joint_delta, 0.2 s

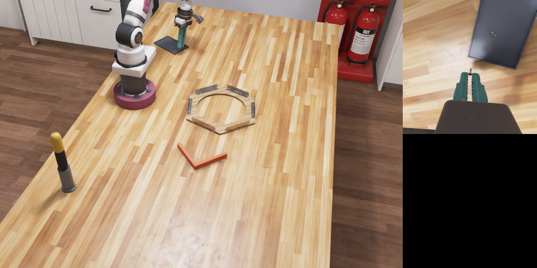R joints -74 40 103 -8 52 -103, 89 368 56, -10 -10 -99, 36 92 -13, 6. Camera 603 -1361 1107, -17 73 -66, 97 25 2

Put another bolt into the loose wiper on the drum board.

R565518470522581562494
